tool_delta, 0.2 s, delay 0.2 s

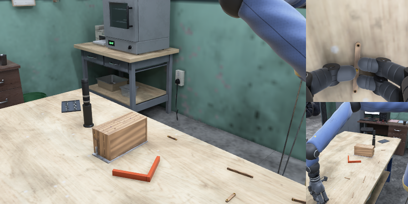R 435 586 478, 3 100 2, 87 -4 50, 1, tips 0 -13 159, 15 10 160, -15 10 160. Base. Camera 593, 0 37 93, 100 0 0

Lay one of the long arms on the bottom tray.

R542484483500500504499t500503498i500497499m500497499 B500500500
